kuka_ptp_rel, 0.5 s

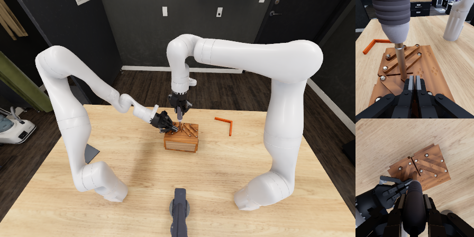R joints 23 29 -39 74 18 83 -91, 392 22 1070, 0 0 -100, -50 -86 0, 29. L joints -21 46 -31 121 -61 48 151, 383 55 923, -16 -87 -46, -98 18 0, 3. Camera -84 4 1581, 64 4 -77, 6 -100 0

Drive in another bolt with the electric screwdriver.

R: GRIP(19.4)
L: GRIP(4.8)
